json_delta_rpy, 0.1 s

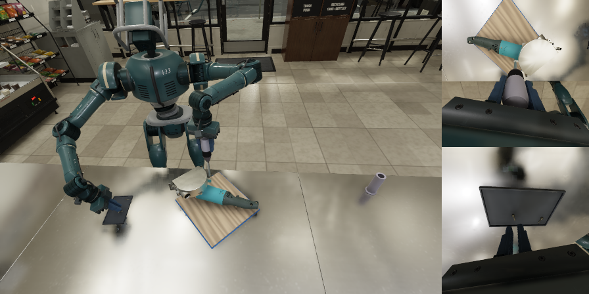R 520 -235 804, -7 40 -91, -98 -17 0, 11. L 485 197 1059, 0 -1 -100, -45 -89 0, 38. Base. Camera 1115 197 1618, -74 7 -67, 14 99 -6

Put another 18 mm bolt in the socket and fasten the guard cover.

{"right": {"position": {"x": -0.2, "y": -0.2, "z": -4.5}}, "left": {"grip": 0.00}}
